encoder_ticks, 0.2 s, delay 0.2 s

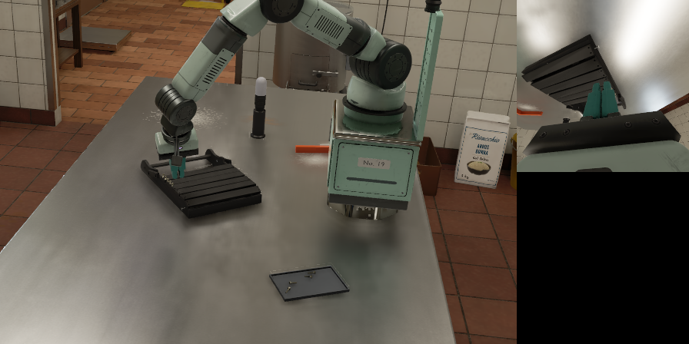R joints -38 55 -13 93 -16 43 110, 470 143 107, 5 -39 -92, 92 37 -10, 6. Camera 143 1740 874, 7 -90 -42, -99 -11 6
1612,2673,1902,3105,1867,2536,3299,6

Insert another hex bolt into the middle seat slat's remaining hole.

1679,2695,1905,3115,1931,2462,3379,4
